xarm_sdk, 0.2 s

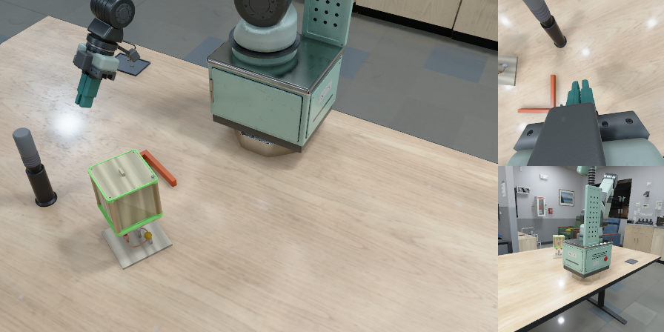R 272 -357 145, 53 -12 -84, -23 -97 0, 6. Camera 950 440 893, -63 -34 -70, -48 88 1
arm.set_servo_cartesian([271.5, -357.0, 145.4, -180.0, -32.9, -13.2])
arm.set_gripper_position(56)

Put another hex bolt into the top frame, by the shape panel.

arm.set_servo_cartesian([300.6, -316.7, 161.0, -179.7, -36.5, -3.9])
arm.set_gripper_position(0)
